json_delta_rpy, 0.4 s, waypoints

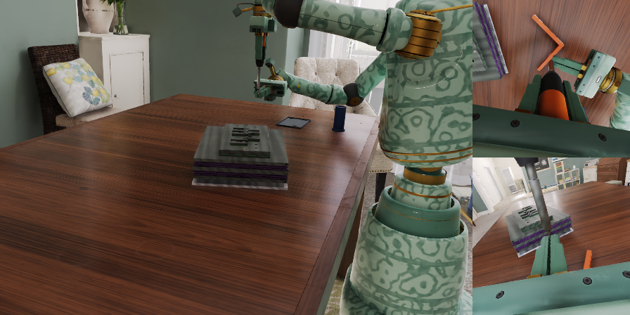R 555 47 136, 9 99 -11, 100 -9 -1, 2. L 555 59 266, 0 0 -100, 0 -100 0, 30. Base. Camera 107 1447 391, 33 -89 -31, -93 -36 4

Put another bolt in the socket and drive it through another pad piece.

{"right": {"position": {"x": 0.4, "y": -0.6, "z": 10.7}, "rotation": {"roll": 0.3, "pitch": -0.4, "yaw": 0.5}, "grip": 0.00}, "left": {"position": {"x": -0.1, "y": 0.0, "z": 0.8}, "grip": 0.00}, "base": {"forward": 0.0, "left": 0.2, "turn_left": 0.0}}
